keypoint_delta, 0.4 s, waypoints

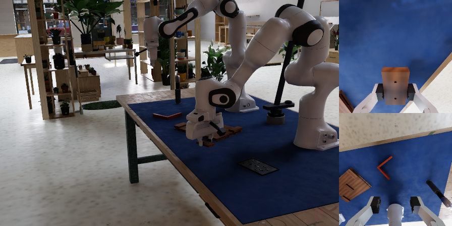R -115 280 2209, 0 100 0, -15 0 99, 50. L 141 536 1482, 0 100 0, -76 0 -65, 36. Camera 610, -1 26 97, 100 3 0

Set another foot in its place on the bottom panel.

R500500500 L470496644498500514503500483
